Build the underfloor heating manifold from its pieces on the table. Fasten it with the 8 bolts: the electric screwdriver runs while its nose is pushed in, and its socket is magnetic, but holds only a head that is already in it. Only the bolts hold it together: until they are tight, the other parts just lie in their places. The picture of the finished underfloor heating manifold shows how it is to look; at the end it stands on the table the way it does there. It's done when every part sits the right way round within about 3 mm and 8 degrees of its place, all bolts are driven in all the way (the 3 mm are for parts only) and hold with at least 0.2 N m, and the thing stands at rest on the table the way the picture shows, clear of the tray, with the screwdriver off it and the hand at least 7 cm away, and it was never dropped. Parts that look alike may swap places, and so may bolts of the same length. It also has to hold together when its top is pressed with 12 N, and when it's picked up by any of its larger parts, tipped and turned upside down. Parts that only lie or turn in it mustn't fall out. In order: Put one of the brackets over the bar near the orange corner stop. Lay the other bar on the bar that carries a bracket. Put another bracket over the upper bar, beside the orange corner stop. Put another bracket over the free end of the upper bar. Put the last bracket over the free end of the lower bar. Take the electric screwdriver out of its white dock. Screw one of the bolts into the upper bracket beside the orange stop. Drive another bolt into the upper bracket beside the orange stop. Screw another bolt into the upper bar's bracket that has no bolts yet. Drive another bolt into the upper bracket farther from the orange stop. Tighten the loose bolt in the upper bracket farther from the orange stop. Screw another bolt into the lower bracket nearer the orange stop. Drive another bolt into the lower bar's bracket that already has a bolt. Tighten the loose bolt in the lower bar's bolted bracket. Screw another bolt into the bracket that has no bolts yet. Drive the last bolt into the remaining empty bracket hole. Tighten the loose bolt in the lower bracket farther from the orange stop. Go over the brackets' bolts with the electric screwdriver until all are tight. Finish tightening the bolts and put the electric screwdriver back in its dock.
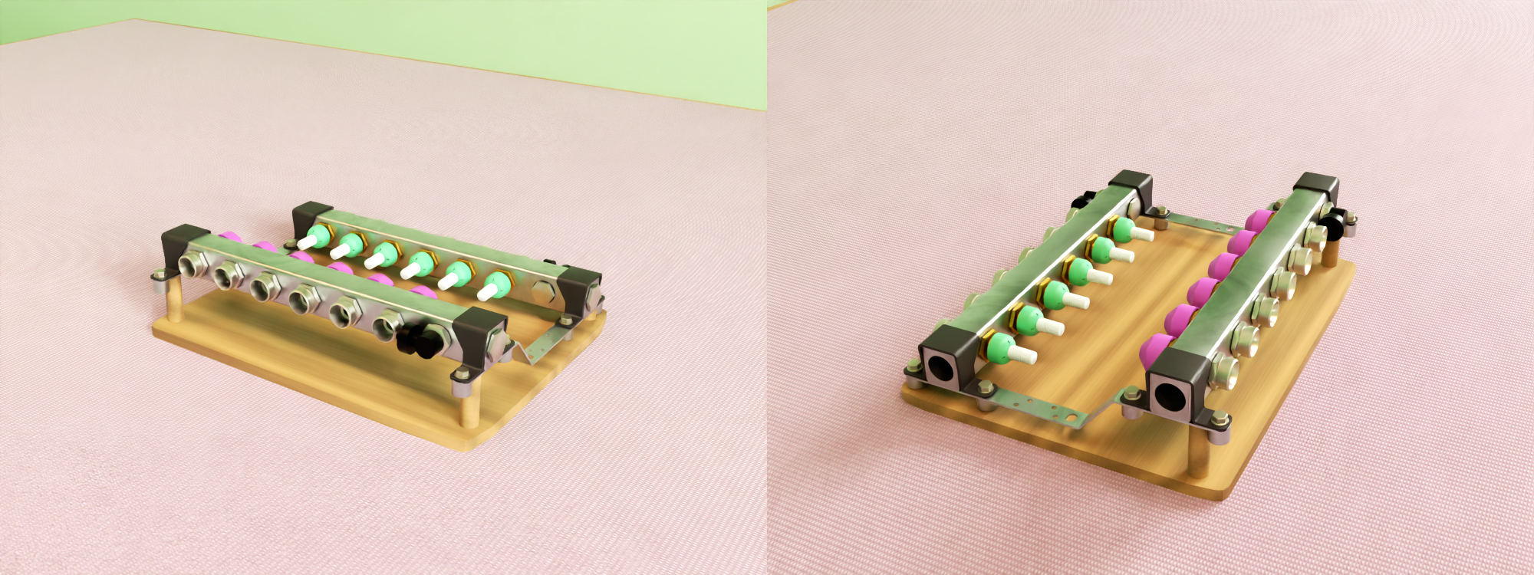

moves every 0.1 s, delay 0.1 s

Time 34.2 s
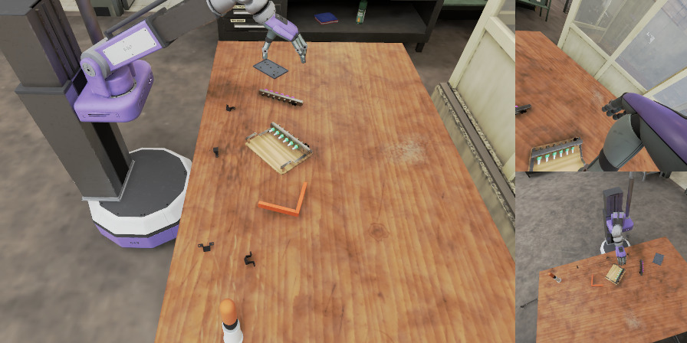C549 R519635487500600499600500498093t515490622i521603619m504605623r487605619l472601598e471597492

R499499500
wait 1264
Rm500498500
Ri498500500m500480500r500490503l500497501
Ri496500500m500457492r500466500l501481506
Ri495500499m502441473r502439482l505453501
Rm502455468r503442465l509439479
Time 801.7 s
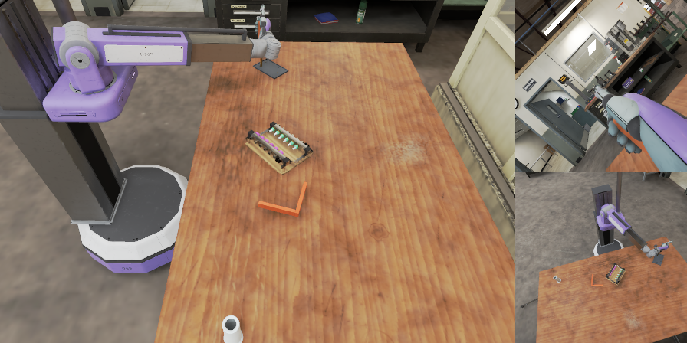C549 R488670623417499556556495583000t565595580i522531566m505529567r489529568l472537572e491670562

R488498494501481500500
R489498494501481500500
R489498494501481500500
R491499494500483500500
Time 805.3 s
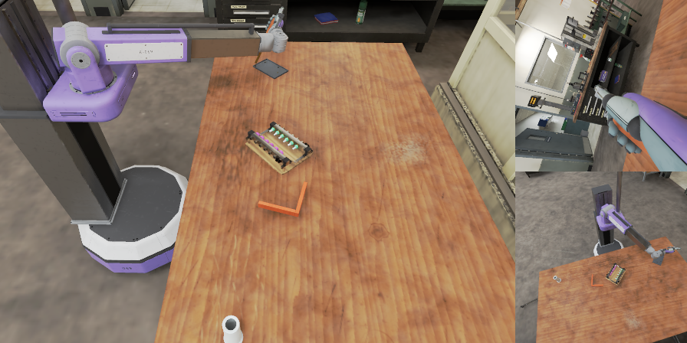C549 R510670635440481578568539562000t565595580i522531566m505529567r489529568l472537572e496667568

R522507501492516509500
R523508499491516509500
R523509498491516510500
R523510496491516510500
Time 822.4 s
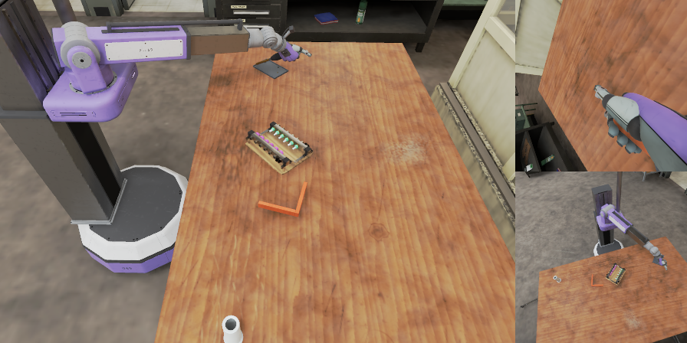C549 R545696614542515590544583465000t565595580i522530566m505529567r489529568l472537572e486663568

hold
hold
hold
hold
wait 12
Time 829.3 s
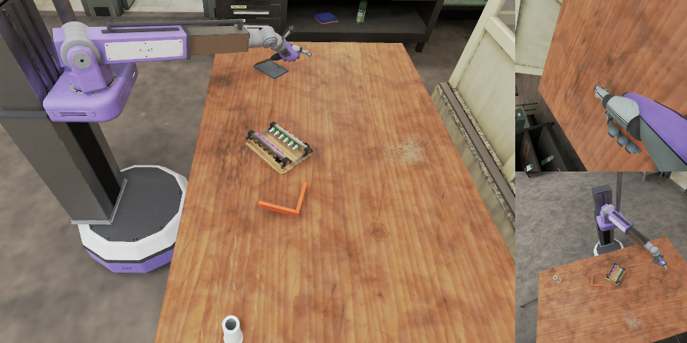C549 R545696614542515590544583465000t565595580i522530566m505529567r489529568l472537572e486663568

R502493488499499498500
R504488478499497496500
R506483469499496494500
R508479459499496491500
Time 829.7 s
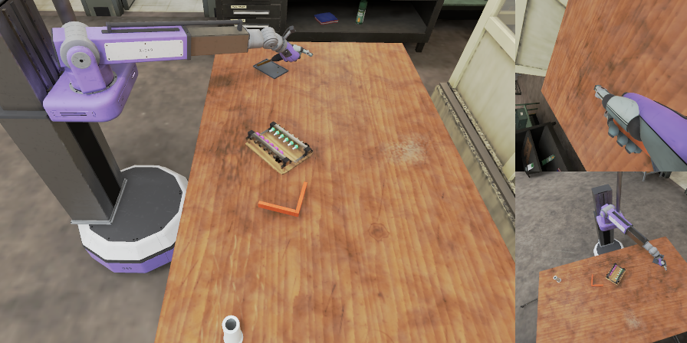C549 R546693608540514591549580466000t565595580i522530566m505529567r489529568l472537572e487661560

R508478453499495489500
R507477449499494488500
R505476448499494488500
R504476448499494488500
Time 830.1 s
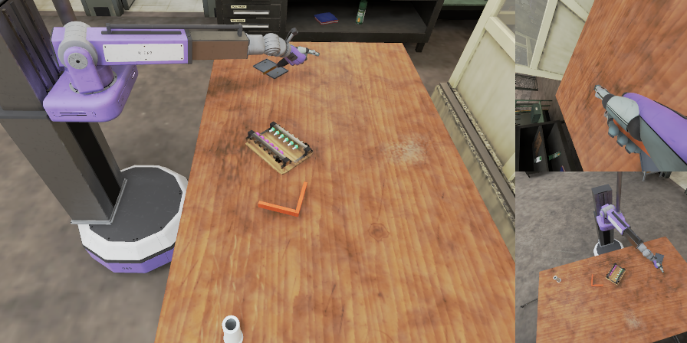C549 R550684589535509593563571469000t565595580i522530566m505529567r489529568l472537572e487659541

R504477448499495488500
R503478447500495488500
R501478447499494488500
R499478446499494488500
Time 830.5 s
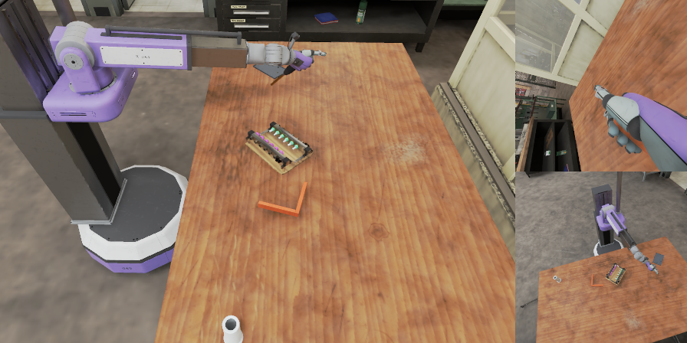C549 R551676568529504596577558474000t565595580i522530566m505529567r489529568l472537572e488657521

R498479446499494488500
R497480446499494488500
R497482446499494488500
R496483445499495488500
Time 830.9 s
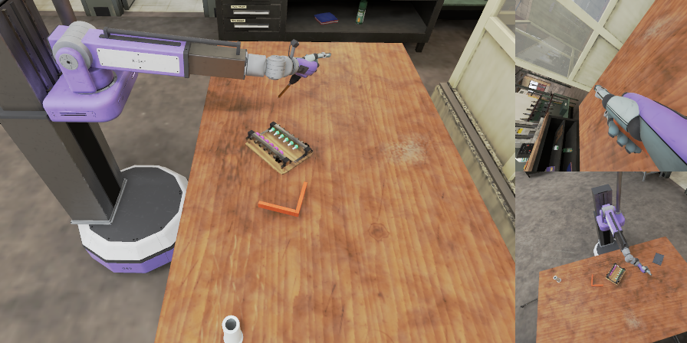C549 R551668546521502598588544480000t565595580i522530566m505529567r489529568l472537572e489655500

R495484446499495489500
R493485446499494489500
R492486447499494488500
R492487446499494488500
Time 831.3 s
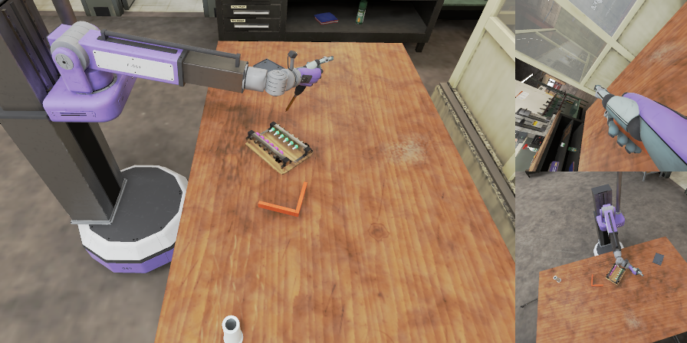C549 R548662524514500599595528487000t565595580i522530565m505529567r489529568l472537572e489655479

R492487446499494489500
R493489445499495489500
R492490445499495489500
R491491445499494489500
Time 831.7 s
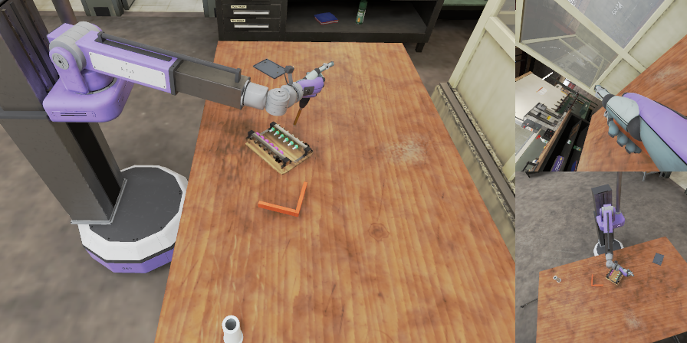C549 R545658502506499600599512494000t565595580i522530565m505529567r489529568l472537572e490655458

R491492448499494489500
R491496455499495490500
R492501466499496493500
R494505481500498496500
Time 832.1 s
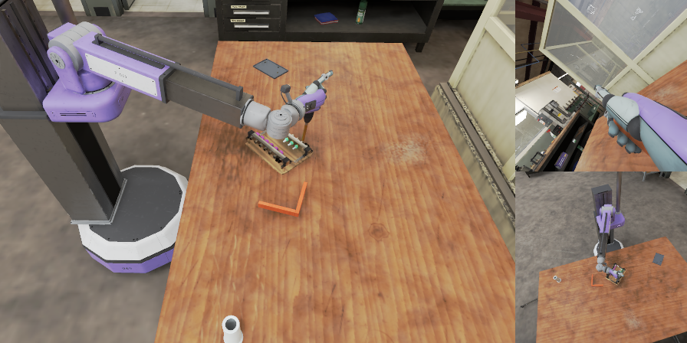C549 R542656482499500600600498501000t565595580i522530565m505529567r489529568l472537572e492657440

R497508493
R499506500
hold
R499498501
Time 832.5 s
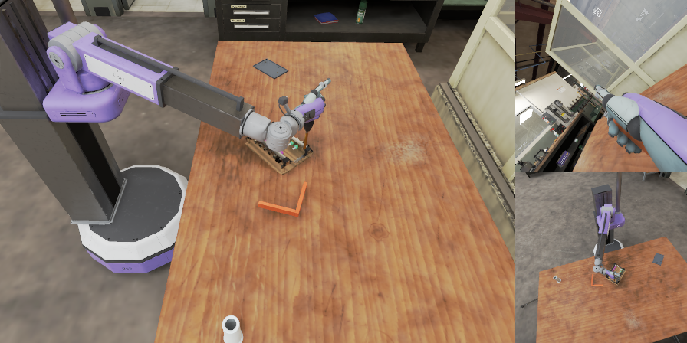C549 R541659478498499600600496502000t565595580i522530565m505529567r489529568l472537572e492661438

hold
R499498501499500499500
hold
hold
R499498500499500500500
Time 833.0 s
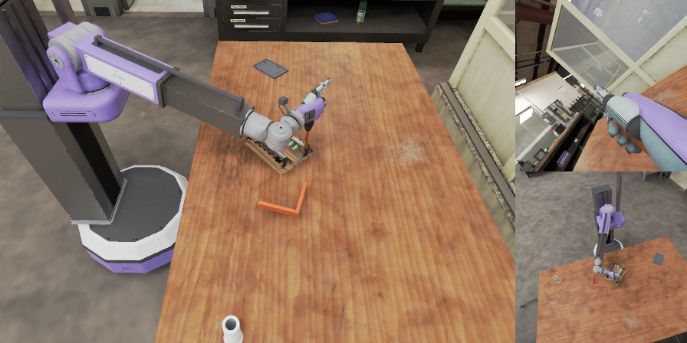C549 R541659478498500600600495502000t565595580i522530565m505529567r489529568l472537572e492660438

hold
hold
hold
hold
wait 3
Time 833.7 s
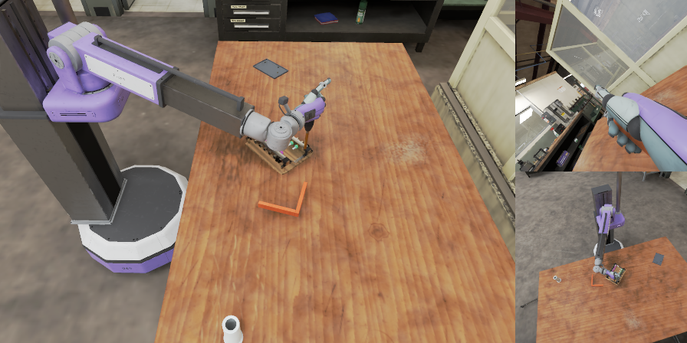C549 R541659478498500600600495502000t565595580i522530565m505529567r489529568l472537572e492660438

hold
hold
hold
hold
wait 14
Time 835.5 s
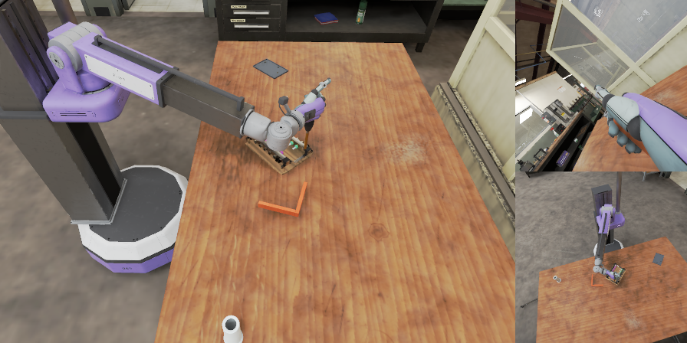C549 R541659478498500600600495502000t565595580i522530565m505529567r489529568l472537572e492660438

hold
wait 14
R499500500
R499503501
R500506501
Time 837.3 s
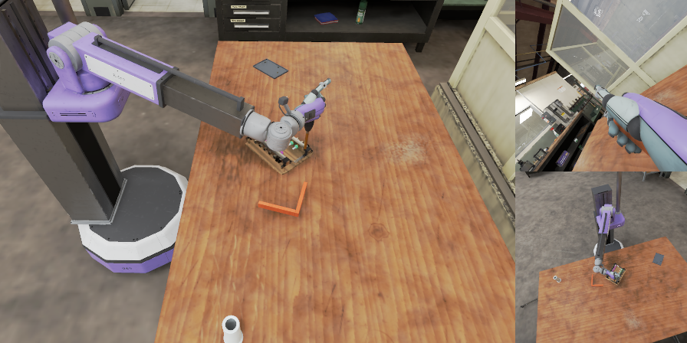C549 R541659479498500600600495502000t565595580i522530565m505529567r489529568l472537572e492661439

R499509501
R499510500
R499509500
R499506500
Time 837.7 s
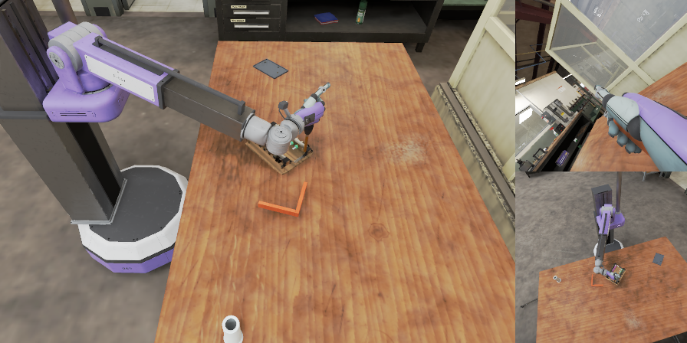C549 R541664479498500600600495502000t565595580i522530565m505529567r489529568l472537572e492665439

hold
R499500500
hold
hold
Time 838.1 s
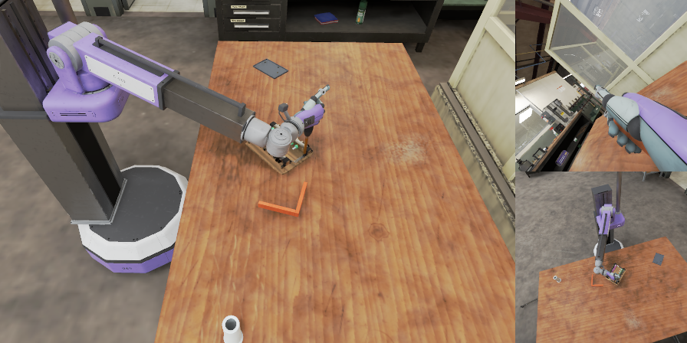C549 R541665479498500600600495502000t565595580i522530565m505529567r489529568l472537572e492666439

hold
hold
hold
R499498500
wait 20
R499499500
R499501500
R499502501
hold
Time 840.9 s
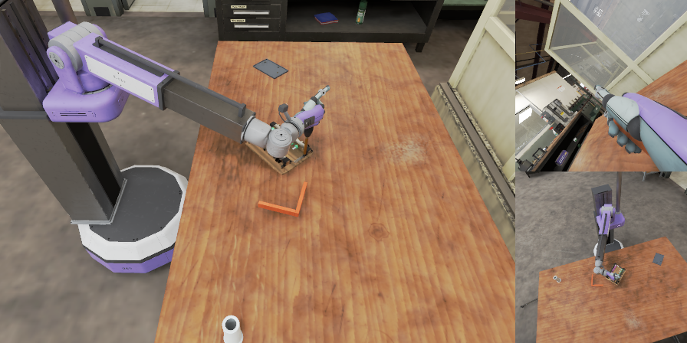C549 R541666479498500600600495502000t565595580i522530565m505529567r489529568l472537572e493667439

R498500501
R498500500
R499500500
R500500500
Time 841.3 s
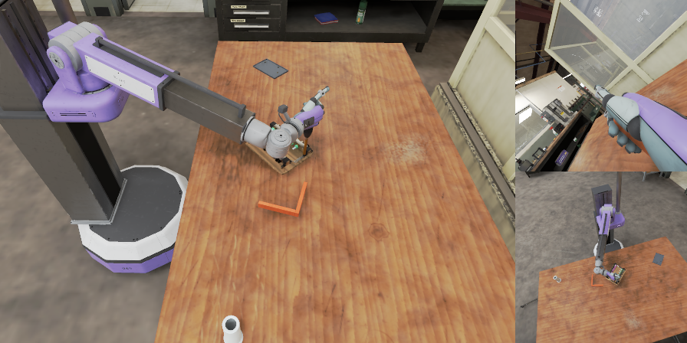C549 R541666479498500600600495502000t565595580i522530565m505529567r489529568l472537572e492667439

R499500500
R499500500
R498500500
R499500500
R499498500
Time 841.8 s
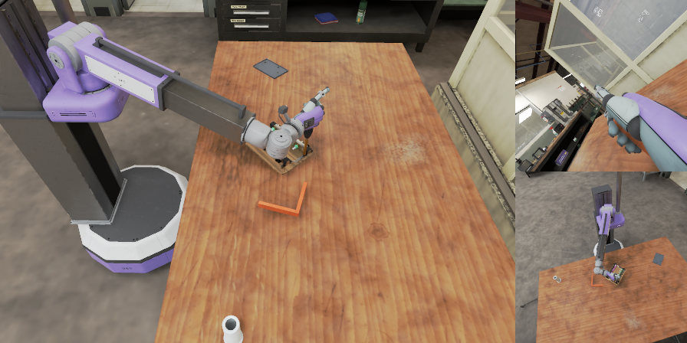C549 R541667479498500600600495502000t565595580i522530565m505529567r489529568l472537572e492667439

hold
hold
hold
hold
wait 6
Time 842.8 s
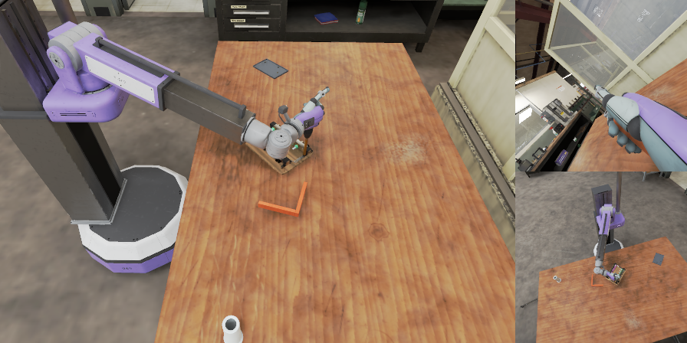C549 R541667479498500600600495502000t565595580i522530565m505529567r489529568l472537572e492667439

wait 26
R499498499
hold
hold
hold
R499499501
R499500501
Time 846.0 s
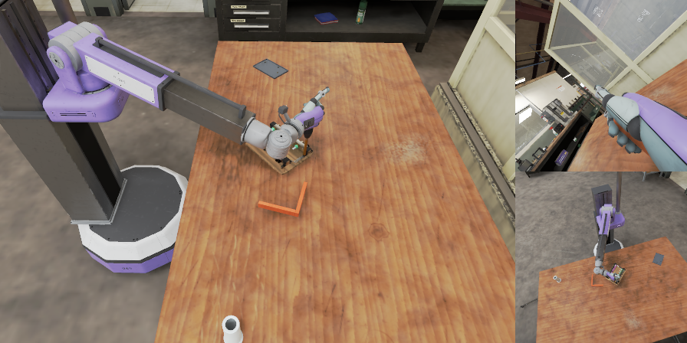C549 R541667479498500600600495502000t565595580i522530565m505529567r489529568l472537572e492667439

hold
R499500500
hold
hold
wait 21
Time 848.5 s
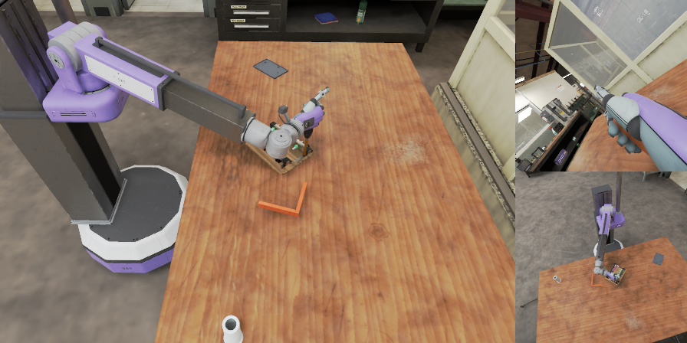C549 R541667479498501600600495502000t565595580i522530565m505529567r489529568l472537572e493667439

hold
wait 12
R500500500501500500500
hold
R500502500502500500500
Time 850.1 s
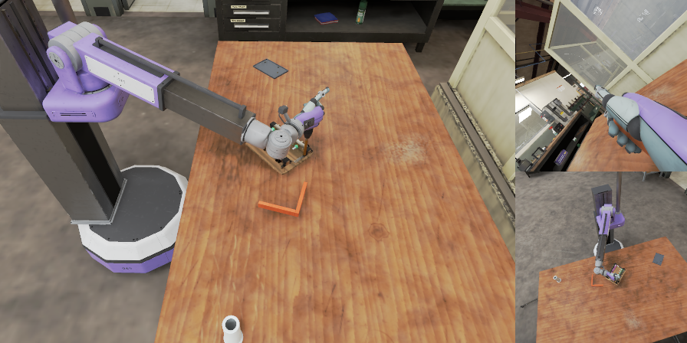C549 R542667479498500600600495502000t565595580i522530565m505529567r489529568l472537572e493668439

R499503500
hold
hold
hold
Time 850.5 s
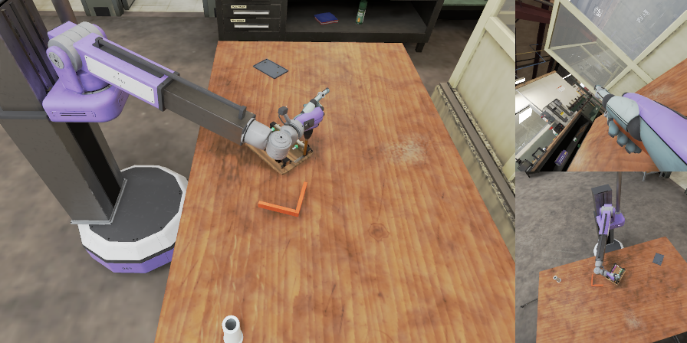C549 R541668479498500600600495502000t565595580i522530565m505529567r489529568l472537572e493668439

R500502500
hold
R499502500
hold
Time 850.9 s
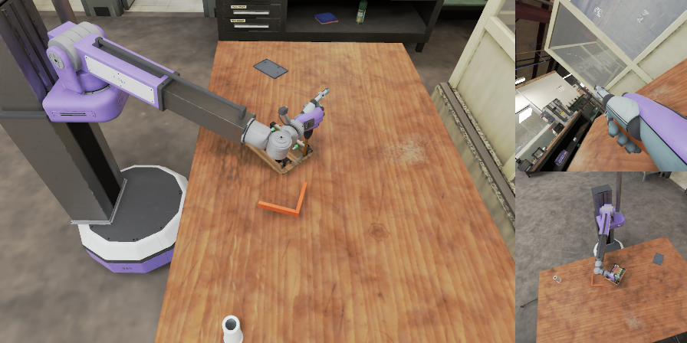C549 R541668479498500600600495502000t565595580i522530565m505529567r489529568l472537572e493668439

hold
hold
R499502500
hold
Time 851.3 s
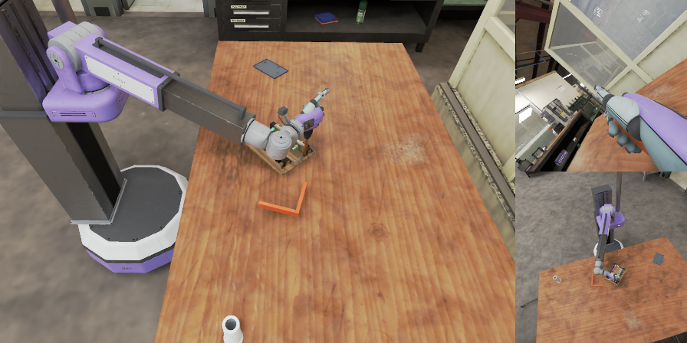C549 R541668479498500600600495502000t565595580i522530565m505529567r489529568l472537572e493669439

hold
R500500500501499500500
R499498500500498500500
R499497500500498500500
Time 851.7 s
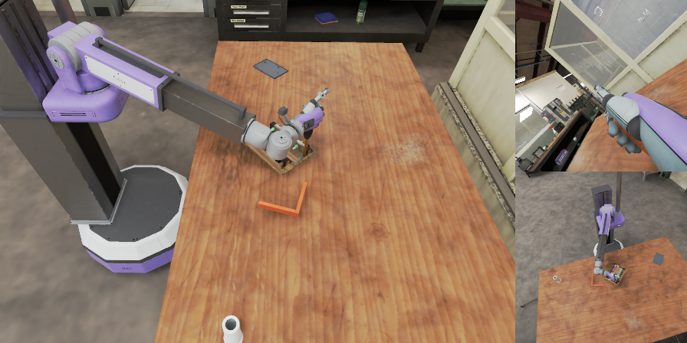C549 R541668479497501600600495503000t565595580i522530565m505529567r489529568l472537572e493668438

R499496500500498500500
R499496499
R498495499500499500500
hold
